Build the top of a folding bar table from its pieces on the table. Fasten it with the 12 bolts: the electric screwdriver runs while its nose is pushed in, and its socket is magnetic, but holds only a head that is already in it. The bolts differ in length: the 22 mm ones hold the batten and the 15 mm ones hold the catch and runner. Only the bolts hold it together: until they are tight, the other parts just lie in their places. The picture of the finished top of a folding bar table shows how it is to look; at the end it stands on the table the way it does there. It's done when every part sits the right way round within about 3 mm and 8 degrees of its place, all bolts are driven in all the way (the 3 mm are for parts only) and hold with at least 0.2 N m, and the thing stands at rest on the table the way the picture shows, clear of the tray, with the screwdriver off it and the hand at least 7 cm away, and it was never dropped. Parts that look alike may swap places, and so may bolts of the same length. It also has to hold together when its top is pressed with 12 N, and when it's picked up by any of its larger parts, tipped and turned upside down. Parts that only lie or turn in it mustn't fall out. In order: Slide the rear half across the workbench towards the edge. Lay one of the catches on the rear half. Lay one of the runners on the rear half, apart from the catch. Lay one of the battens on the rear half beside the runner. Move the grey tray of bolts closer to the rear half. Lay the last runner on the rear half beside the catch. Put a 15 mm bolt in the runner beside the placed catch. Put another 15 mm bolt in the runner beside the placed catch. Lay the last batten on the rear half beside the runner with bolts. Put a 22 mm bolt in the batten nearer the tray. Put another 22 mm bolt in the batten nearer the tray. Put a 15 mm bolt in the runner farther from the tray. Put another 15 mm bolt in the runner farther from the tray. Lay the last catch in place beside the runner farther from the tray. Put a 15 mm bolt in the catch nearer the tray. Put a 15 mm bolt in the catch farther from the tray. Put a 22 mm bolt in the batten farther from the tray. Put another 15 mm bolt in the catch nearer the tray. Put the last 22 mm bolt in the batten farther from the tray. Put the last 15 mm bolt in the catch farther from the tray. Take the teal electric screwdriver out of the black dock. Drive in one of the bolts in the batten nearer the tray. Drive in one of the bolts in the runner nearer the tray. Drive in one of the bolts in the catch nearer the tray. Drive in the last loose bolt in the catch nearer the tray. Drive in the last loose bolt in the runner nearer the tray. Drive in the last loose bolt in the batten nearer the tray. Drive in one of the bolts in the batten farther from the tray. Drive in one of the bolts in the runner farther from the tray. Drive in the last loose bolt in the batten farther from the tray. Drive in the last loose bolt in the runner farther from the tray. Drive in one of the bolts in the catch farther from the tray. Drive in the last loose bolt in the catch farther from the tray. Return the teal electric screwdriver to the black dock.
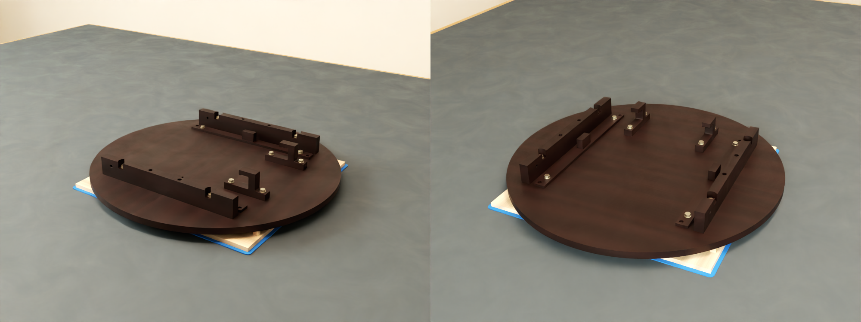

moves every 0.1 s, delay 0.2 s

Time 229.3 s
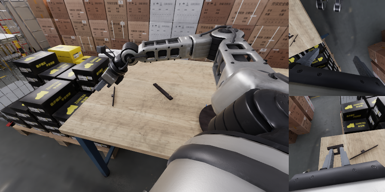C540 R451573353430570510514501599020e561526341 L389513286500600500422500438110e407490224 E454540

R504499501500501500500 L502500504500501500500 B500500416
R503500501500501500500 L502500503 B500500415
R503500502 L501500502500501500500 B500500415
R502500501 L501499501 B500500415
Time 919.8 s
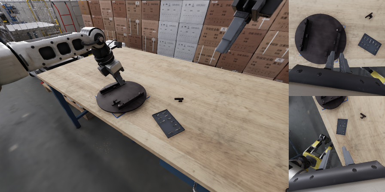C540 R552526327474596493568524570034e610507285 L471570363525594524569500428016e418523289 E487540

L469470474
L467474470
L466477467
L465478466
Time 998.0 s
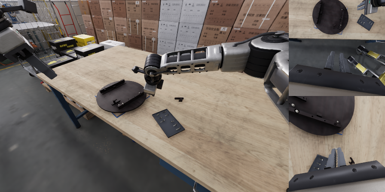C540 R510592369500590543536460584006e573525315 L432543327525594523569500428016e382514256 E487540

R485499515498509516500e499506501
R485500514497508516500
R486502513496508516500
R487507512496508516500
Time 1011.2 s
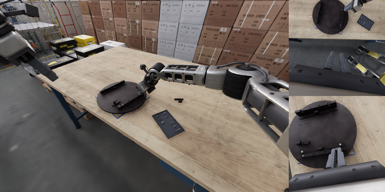C540 R495606383463585538571499571006e568543316 L432545327525594523569500428016e382515256 E487540

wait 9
R500501500
R500502499
R500503499
R501503500
hold
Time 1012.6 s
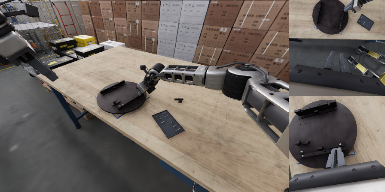C540 R495606383463585538571499571006e568543316 L432545327525594523569500428016e382515256 E487540

hold
hold
hold
hold
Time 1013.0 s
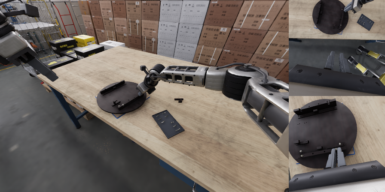C540 R495607383463585538571499571006e568543316 L432545327525594523569500428016e382515256 E487540

hold
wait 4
R500501500
hold
R500502499
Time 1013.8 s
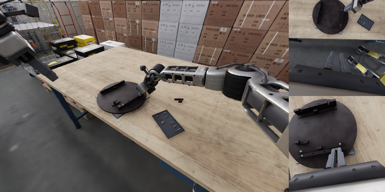C540 R495607383463585538571499571006e568544316 L432545327525594523569500428016e382515256 E487540

hold
hold
hold
hold
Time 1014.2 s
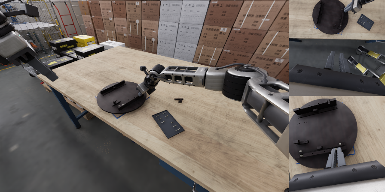C540 R495607383463585538571499571006e568544316 L432545327525594523569500428016e382515256 E487540

hold
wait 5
R500501500500500500515
R500501500500500500505
hold
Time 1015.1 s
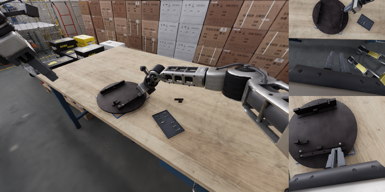C540 R495607383463585538571499571006e568544316 L432545327525594523569500428016e382515256 E487540

hold
hold
hold
hold
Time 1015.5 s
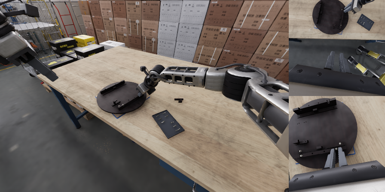C540 R495608383463585538571499571011e568544316 L432545327525594523569500428016e382515256 E487540

hold
hold
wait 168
R500498500
R501496500
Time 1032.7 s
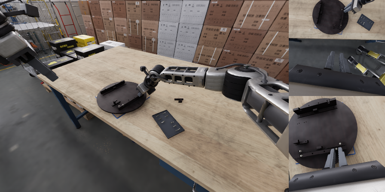C540 R495608383463585538571499571011e568544316 L432545327525594523569500428016e382515256 E487540

R502491499
R502487498
R501483498
R501480497
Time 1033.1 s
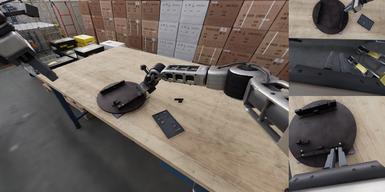C540 R496604382463585538571499571011e570542316 L432545327525594523569500428016e382515256 E487540

R501476495
R503471494
R505468488
R509467481
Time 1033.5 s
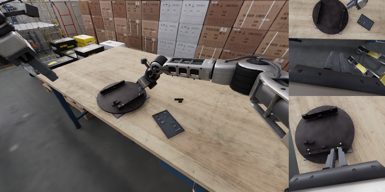C540 R496594380463585538571499571011e573537315 L432545327525594523569500428016e382515256 E487540

R512471474
R514477469
R515484468499500500500
R515488469e524490488
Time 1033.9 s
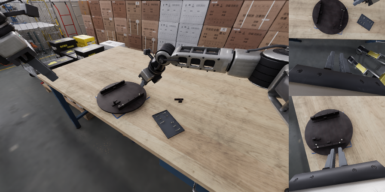C540 R501581369463585538571499571011e583531312 L432545327525594523569500428016e382515256 E487540

R512492472
R509495476
R506498483
R504499490
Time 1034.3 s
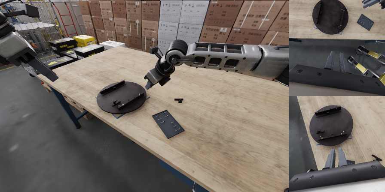C540 R506577357463585538571499571011e592528307 L432545327525594523569500428016e382515256 E487540

R501500495
R500501498
hold
hold
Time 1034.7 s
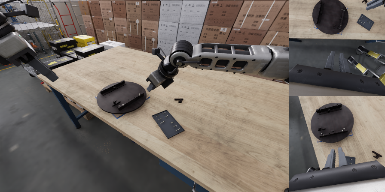C540 R507577354463585538571499571011e594528306 L432545327525594523569500428016e382515256 E487540

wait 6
R500496500 L500497500
R500489500e500488500 L500490500e500490500
R500481500e500479500 L500481500e500480500
R500476500e500474500 L500475500e500474500
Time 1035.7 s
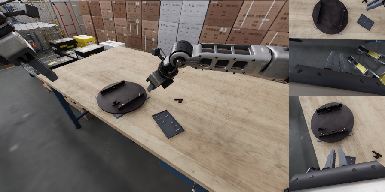C540 R507576354463585537571499571011e594526306 L432545327525594523569500428016e382514256 E487540

R500475500e500474500 L500475500e500474500
R500476500e500476500 L500476500e500475500
R500481500e500481500 L500481500e500480501
R500489500 L500489500
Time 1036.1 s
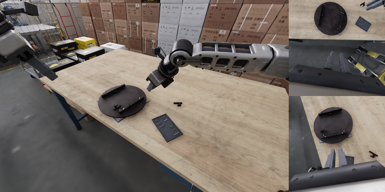C540 R507576354463585537571499571011e594525306 L432544327525594523569500428016e382513256 E487540

hold
hold
hold
hold
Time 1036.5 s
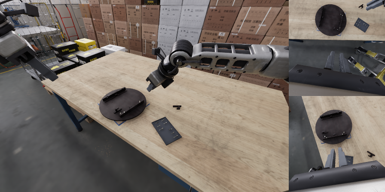C540 R507576354463585537571499571011e594527306 L432545327525594523569500428016e382515256 E487540

hold
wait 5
R498500500 L498500499 B500500506
R493500500500499500500 L494500496500499500500 B500500516
R485500500500497500500 L488500492500497500500 B500500527
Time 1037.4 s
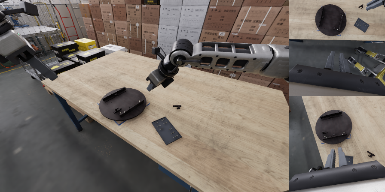C540 R507576354463585537571499571011e593527306 L432544327525594523569500428016e381515255 E487540

R480500500500495500500 L484500489500495500500 B500500538
R478500500500495500500 L483500488500495500500 B500500548
R478500499500496500500 L484500488500496500500 B500500556
R480500498500496500500 L485500488500496500500 B500500564
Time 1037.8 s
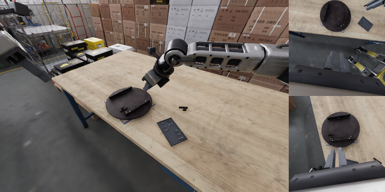C540 R501576355461585535567500574011e586527311 L427544323523594525573500432016e378516247 E487540

R482499499500496500500 L487500489500496500500 B500500570
R484499499501497500500 L489500490500497500500 B500500574
R488500499501498500500 L491500493500498500500 B500500577
R492500499500498500500 L494499495500498500500 B500500579
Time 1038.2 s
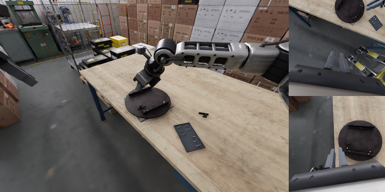C540 R492576354459585533562500578011e579528315 L421544319522594526577500436016e375517240 E487540

R495500499 L497499496 B500500578
L499500498 B500500575
R503500500 L501500501 B500500572
R507500501500501500500 L504500504499501500500 B500500567
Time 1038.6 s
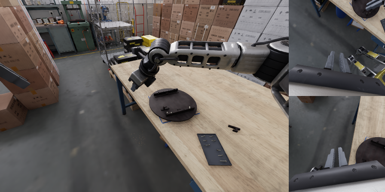C540 R489576354459585532561499580011e577528315 L418544316522594527578500438016e374518238 E487540

R510500501500502500500e507496497 L507500506499502500500 B500500559
R512500501500503500500 L510500508500503501500 B500500551
R516499501500503500500 L512500510500503501500 B500500542
R519500501500504500500 L513500511500504500500 B500500532
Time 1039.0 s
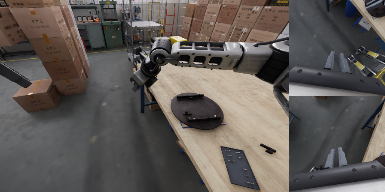C540 R492577354460585533562499578011e581527313 L420544318522594526577500436016e376517243 E487540

R521500501500504500500 L515500512500504500500 B500500520
R522500501500505500500 L518500513500504500500 B500500509
R522500501500505500500 L518500513500505500500e508494515 B506500502
R519500500500504500500 L515500510500504500500 B518500500
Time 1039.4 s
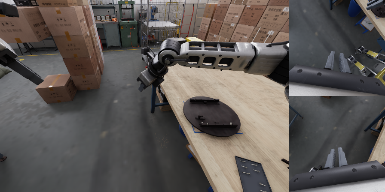C540 R500576354462585535567499574011e590527309 L426545323523594525573500432016e380516252 E487540

R512501501 L509501508500503500500 B533500500
R505503502500501500500 L503502506 B546500500
R501502501 L501501503 B555500500
B559500500
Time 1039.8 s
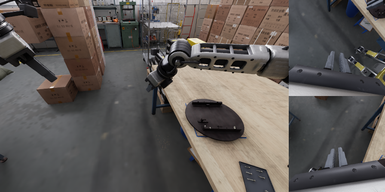C540 R507577355463585538570499571011e593528309 L432545327524594523569500428016e381515259 E487540

R500500501 B558500500
B554500500
B546500500
B534500500
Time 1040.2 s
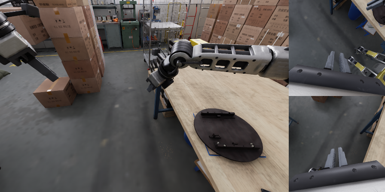C540 R507577354463585538571499571011e594528308 L432545327524594523569500428016e381515258 E487540

B520500500
R501498498 L501498498 B506500498
R504498498500501500500 L503499500501501500500 B499500492
R510499498500502500500 L507499503501502500500 B498500482
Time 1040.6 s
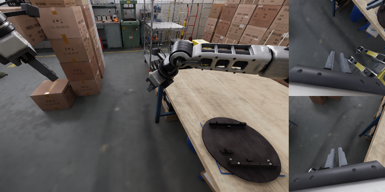C540 R507577354464585538571499571011e594528305 L432545327525594523569500428016e382515256 E487540

R516500500500503500500 L513500508500503500500 B500500470
R520501500500504500500 L517501511499504500500 B501500460
R522501498500505500500 L518500511500505500500 B501500451
R521500497500505500500 L517500510500505500500 B500500442
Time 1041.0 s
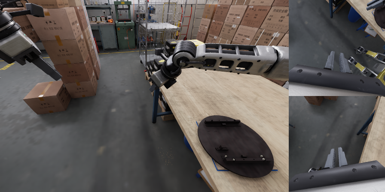C540 R512577354465585539573499568011e600528301 L436545329526594523567500425016e385514262 E487540

R519500498500504500500 L516500509500504500500 B500500435
R517500498500503500500 L515500507500503500500 B500500429
R514500498500503500500 L512499506501503500500 B500500425
R511500498500503500500 L509499505 B500500422
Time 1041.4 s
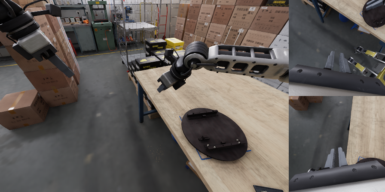C540 R521577353468585541577499563011e606529295 L443545333527594520561499421016e390514269 E487540

R508500499 L507500503500502500500 B500500421
R505500499500501500500 L505500502 B500500421
B500500423
R499500500 L499500499 B500500426
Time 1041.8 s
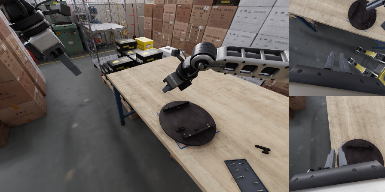C540 R525577353469585542579499561011e609529292 L447545335528594519559499419016e393514272 E487540

R495500501500499500500 L495500498501499500500 B500500431
R491500502500498500500 L492500497501498500500 B500500438
R488500502500498500500 L490500495500497500500 B500500445
R486500502500497500500 L488500493500497500500 B500500454
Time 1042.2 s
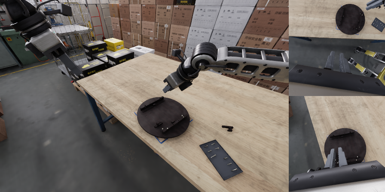C540 R524577353468585542579499561011e607529295 L446545335527594520559500420016e391514269 E487540

R484499502500496500500 L486500492500497500500 B500500463
R481499502500496500500e487495511 L484500492500496500500 B500500473
R479500501500496500500 L483500491500495500500 B500500484
R478501501500496500500 L482500489500495500500
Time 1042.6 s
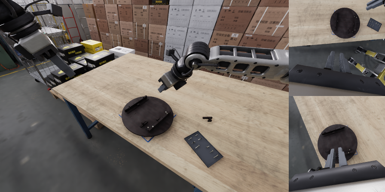C540 R518577354466585540576499565011e601528300 L441545332526594522563500422016e386514263 E487540

R479501501500495499500 L482501489500496500500
R484499502500496500500 L486500492500497500500
R491500501 L493500495
L498499498500499500500
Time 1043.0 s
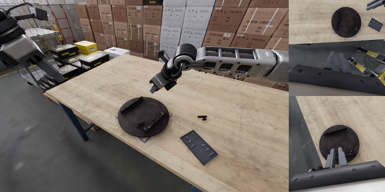C540 R509579354464585538571499570011e595530306 L433547328525594524568500427016e382516256 E487540

R499500500
hold
hold
hold
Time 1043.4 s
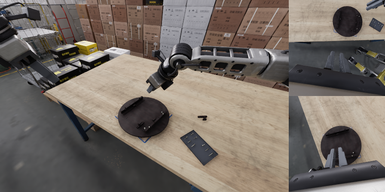C540 R507579355463585538571499571011e594530306 L432547327525594524569500428016e381517256 E487540

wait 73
R501497500
R502493499499501501500
R506489496497503503500
R511488493494506505500
R516491489491508507500
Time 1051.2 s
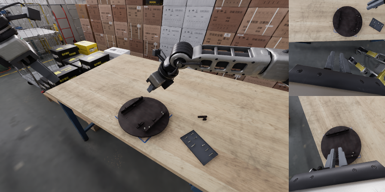C540 R508577354463585537572501570011e596529305 L432547327525594524569500428016e381517256 E487540

R520495487489510508500
R521500486488511508500
R521504487488511508500
R521506487488510508500
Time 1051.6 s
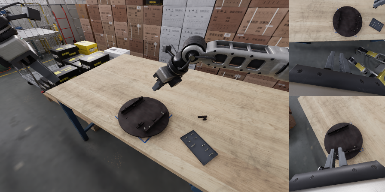C540 R515573349458585531579518558011e604530298 L432547327525594524569500428016e381517256 E487540

R522506487487510508500
R523507486487511507500
R524508486487511506500
R523508486486511506500
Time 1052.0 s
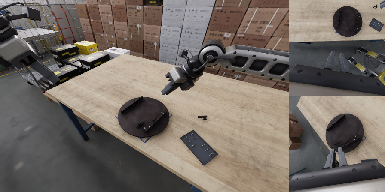C540 R525576343452585522584537540011e612532290 L432547327525594524569500428016e381517256 E487540

R523508487486511506500
R523507487486510506500
R523508487486510505500
R523508487486510505500
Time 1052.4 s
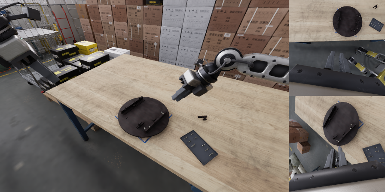C540 R535579337447584514584551517011e618533280 L432547327525594524569500428016e381517256 E487540

R523509486486510504500
R522509486485510504500
R521510486485510504500
R521510486485510503500
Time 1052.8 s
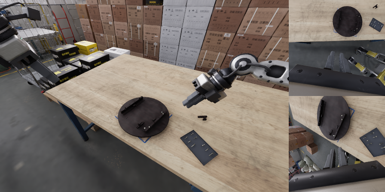C540 R545583331442581505581558493011e622534272 L432547327525594524569500428016e381517256 E487540

R521510487485510502500
R521511487485509502500
R521511488484509502500
R521512488484509502500
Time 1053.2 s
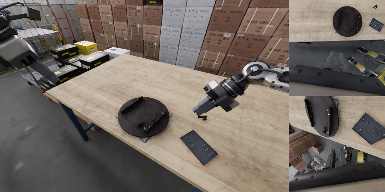C540 R554587325438578496575558467011e625533266 L432547327525594524569500428016e381517256 E487540

R520513488484509502500
R519516489484509501500
R519517490484509500500
R517518491484508500500
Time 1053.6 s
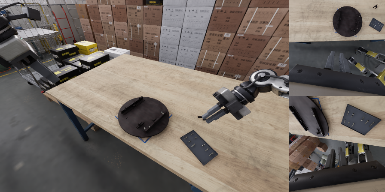C540 R563592320434574486567550444011e625533263 L432547327525594524569500428016e381517256 E487540

R515519492484508500500
R512520492484508499500
R510522492484508499500
R509523492484508499500
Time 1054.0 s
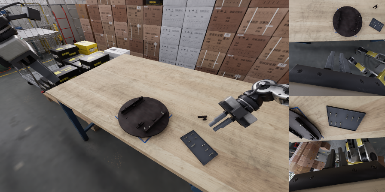C540 R570600316431569478558534426011e625535265 L432547327525594524569500428016e381517256 E487540

R508524494484507498500
R506525495484507498500
R504526497486506498500
R503525497490504498500e491509517
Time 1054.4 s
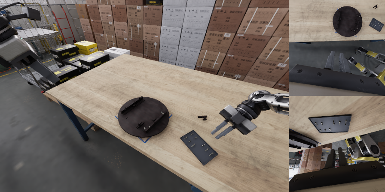C540 R573611313429564469549513414011e623538271 L432547327525594524569500428016e381517256 E487540

R502522498494502499500
R501517499497501499500
R500511499
R500504500
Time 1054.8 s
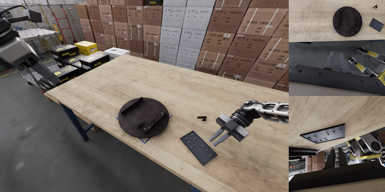C540 R575623312428560464545500411011e619544277 L432548327525594524569500428016e381517256 E487540

hold
hold
R500500500
hold
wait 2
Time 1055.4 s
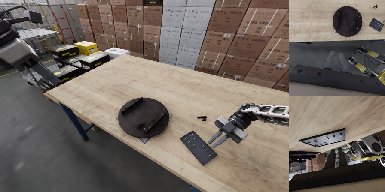C540 R575624312429561464545500410011e619544277 L432548327525594524569500428016e381517256 E487540

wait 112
R500502500
R499506500
R498511500
R499516500500501501500
R499517500
R499516499
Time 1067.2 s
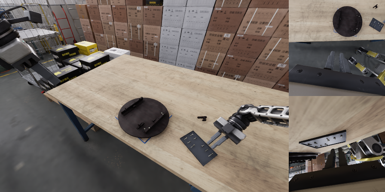C540 R574628312429560464544500410011e618547279 L432548327525594524569500428016e381517256 E487540

R499513499
R500510499
R501507500
R501505500
